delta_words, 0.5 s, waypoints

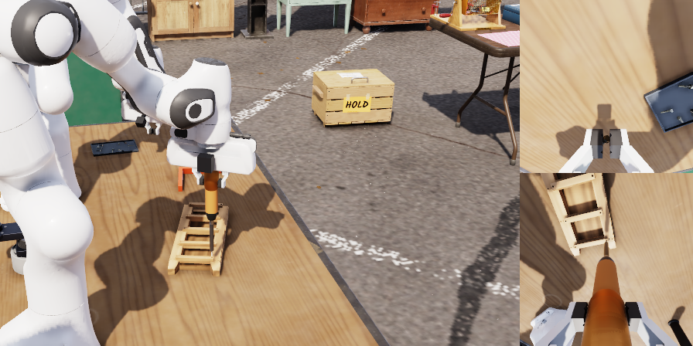R -95 699 1412, 0 100 1, 97 0 -24, 34. L -328 854 2086, 1 100 1, -97 1 24, 6. Camera 940, 1 43 90, 100 -2 0

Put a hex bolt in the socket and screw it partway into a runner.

R up 1 close 34 L left 110 down 21 away 32 ccw 34 open 1
